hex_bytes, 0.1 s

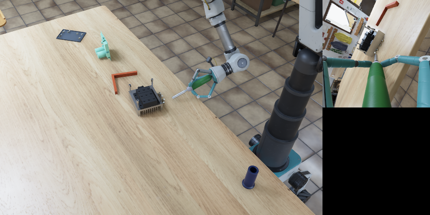R 129 1098 1172, -88 34 -33, 32 94 11, 22, tips 0 -17 165, 15 10 166, -15 10 166. Base. Camera 1141, 1 72 69, 100 -1 0

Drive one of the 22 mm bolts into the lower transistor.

800800800800800800F4D800800800800800800800800800800800800
